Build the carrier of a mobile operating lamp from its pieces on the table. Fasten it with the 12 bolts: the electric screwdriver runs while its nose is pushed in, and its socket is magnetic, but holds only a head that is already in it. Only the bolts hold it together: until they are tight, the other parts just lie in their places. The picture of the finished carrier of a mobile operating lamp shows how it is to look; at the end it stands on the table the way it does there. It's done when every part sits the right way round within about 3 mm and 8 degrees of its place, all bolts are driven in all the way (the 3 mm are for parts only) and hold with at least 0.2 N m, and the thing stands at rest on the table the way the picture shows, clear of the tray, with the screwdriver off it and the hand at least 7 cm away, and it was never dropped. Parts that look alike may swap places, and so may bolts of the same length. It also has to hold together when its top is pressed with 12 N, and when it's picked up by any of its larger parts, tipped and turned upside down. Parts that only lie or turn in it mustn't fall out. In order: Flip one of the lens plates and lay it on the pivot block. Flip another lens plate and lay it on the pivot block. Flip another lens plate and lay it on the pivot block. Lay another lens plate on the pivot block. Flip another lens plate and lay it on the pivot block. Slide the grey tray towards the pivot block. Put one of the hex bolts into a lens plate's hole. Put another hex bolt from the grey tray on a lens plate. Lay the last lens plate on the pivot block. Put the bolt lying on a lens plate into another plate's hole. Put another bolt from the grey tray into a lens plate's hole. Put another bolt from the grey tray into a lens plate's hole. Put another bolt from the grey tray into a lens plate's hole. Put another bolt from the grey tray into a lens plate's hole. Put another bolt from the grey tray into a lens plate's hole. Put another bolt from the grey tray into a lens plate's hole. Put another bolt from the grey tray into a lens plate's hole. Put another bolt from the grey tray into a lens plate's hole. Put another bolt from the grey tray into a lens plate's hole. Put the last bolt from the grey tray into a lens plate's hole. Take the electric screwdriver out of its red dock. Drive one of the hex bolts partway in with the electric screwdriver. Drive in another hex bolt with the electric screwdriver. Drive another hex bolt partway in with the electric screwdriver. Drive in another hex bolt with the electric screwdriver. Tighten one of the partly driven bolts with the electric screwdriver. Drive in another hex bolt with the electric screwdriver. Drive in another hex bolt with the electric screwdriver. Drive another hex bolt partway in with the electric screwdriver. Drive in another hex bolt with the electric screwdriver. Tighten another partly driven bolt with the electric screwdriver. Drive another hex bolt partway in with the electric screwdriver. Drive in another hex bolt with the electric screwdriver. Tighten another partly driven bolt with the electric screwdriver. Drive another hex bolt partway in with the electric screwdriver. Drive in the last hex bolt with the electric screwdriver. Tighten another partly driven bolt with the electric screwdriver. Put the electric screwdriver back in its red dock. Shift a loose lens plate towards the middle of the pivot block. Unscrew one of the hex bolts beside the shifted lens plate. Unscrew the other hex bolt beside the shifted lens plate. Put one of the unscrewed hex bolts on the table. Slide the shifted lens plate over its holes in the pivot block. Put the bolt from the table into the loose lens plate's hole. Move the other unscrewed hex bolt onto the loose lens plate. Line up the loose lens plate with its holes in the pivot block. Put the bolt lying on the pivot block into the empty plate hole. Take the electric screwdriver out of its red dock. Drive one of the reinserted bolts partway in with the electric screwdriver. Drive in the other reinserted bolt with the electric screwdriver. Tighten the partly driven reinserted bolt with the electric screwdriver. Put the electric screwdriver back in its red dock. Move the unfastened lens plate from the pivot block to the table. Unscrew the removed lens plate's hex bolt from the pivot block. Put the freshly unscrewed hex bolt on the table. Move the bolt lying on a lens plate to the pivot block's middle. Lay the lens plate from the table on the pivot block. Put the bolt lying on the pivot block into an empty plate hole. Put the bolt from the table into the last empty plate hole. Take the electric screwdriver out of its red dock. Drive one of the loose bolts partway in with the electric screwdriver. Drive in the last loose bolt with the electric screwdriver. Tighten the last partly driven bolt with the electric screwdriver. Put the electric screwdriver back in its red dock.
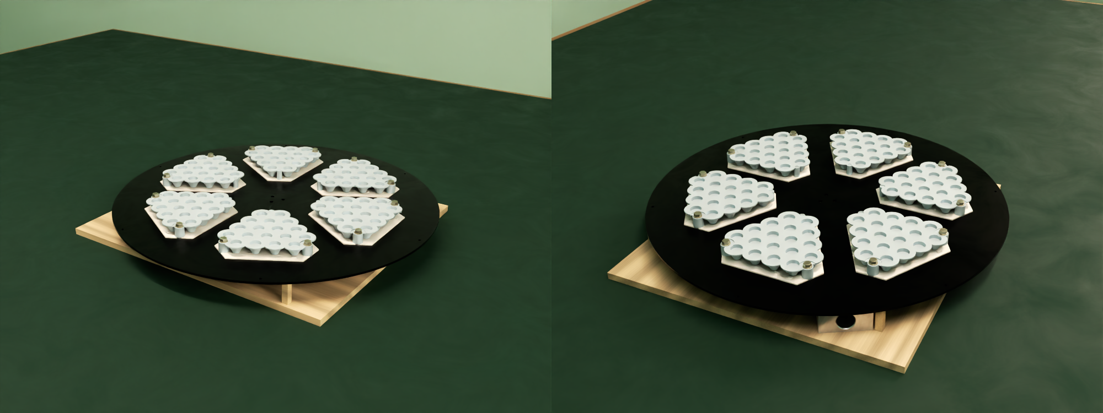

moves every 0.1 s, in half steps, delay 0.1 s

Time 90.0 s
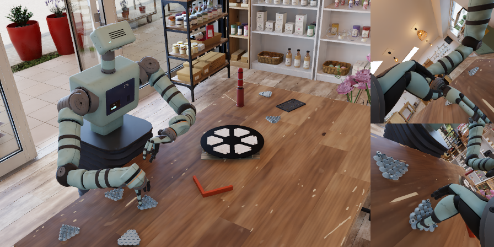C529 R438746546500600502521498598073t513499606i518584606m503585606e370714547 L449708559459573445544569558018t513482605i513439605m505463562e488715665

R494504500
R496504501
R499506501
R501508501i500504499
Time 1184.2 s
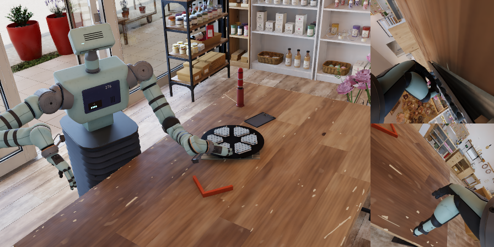C529 R371717543502600499570498428081t513489603i518587605m503589605e283683577 L533743617541542581412495547000t515465590i516455591m506463557e467731663

hold
hold
hold
hold
hold
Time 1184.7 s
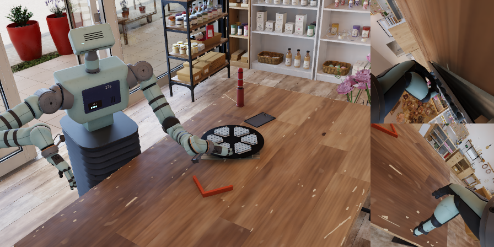C529 R371717543502600499570498428081t513489603i518587605m503589605e283683577 L533743617541542581412495547000t515465590i516455591m506463557e467731663

hold
hold
hold
hold
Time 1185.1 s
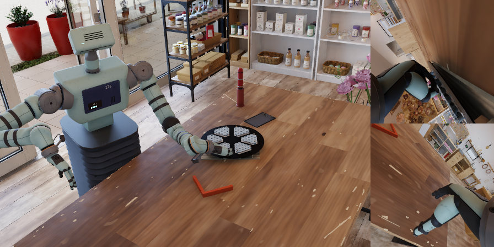C529 R371717543502600499570498428081t513489603i518587605m503589605e283683577 L533743617541542581412495547000t515465590i516455591m506463557e467731663

hold
hold
hold
hold
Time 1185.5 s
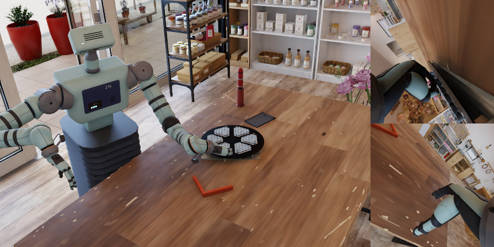C529 R371717543502600499570498428081t513489603i518587605m503589605e283683577 L533743617541542581412495547000t515465590i516455591m506463557e467731663

hold
hold
hold
Lt501499499
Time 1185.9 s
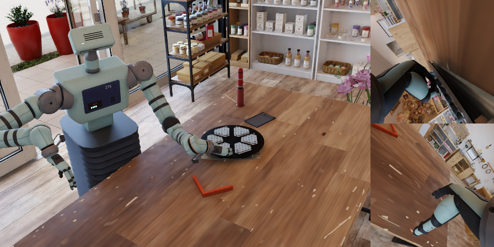C529 R371717543502600499570498428081t513489603i518587605m503589605e283683577 L533743617541542581412495547000t515465590i516455591m506463557e467731663

hold
hold
hold
hold
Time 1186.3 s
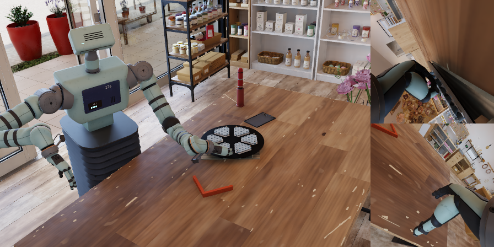C529 R371717543502600499570498428081t513489603i518587605m503589605e283683577 L533743617541542581412495547000t515466590i516456591m506463557e467731663

hold
hold
hold
hold
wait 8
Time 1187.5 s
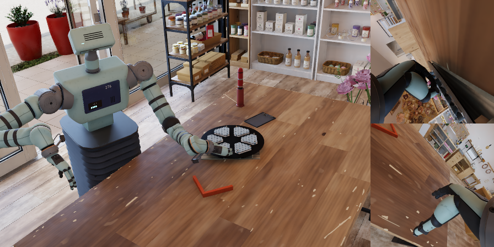C529 R371717543502600499570498428081t513489603i518587605m503589605e283683577 L533743617541542581412495547000t515466590i516456591m506463557e467731663

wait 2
Lt500499500i500501500
Lt500499500i500501500
L503496503t500501500i500499500
Lt500502500i500498500
hold
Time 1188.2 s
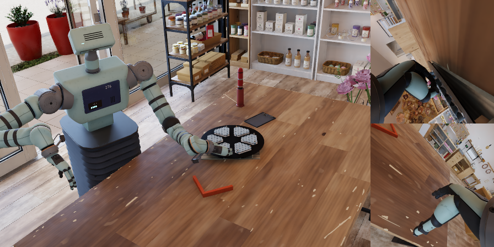C529 R371717543502600499570498428081t513489603i518587605m503589605e283683577 L534743617541542581412495547000t515466590i516455591m506463557e467731663

Li500498500m500500502
L499498501t500501500m500500503
Lm500500504
L499498501
